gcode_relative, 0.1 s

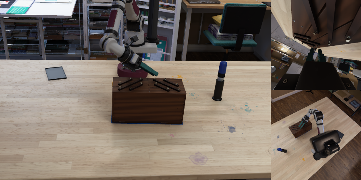R 386 55 190, -10 81 -58, -87 -36 -35, 16. Camera 1669 -161 808, -87 9 -48, 8 100 4

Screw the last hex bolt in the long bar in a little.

G91 G1 X0.1 Y0.2 Z0.2 A-2.9 B-3.0 C5.4 S16.0
